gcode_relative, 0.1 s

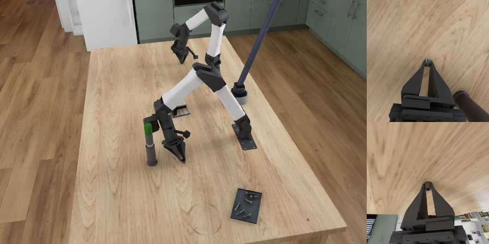R 230 -484 15, 25 -27 -93, 74 68 0, 14. L 373 427 26, -21 45 -87, 92 39 -2, 14. Camera 510 1535 1064, -11 -79 -60, -99 16 -4

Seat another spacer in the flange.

T1 G91 G1 X0.0 Y0.0 Z0.0 A0.0 B0.0 C0.0 S9.5
T2 G91 G1 X2.8 Y-5.7 Z17.9 A-0.3 B-2.1 C0.3 S9.5
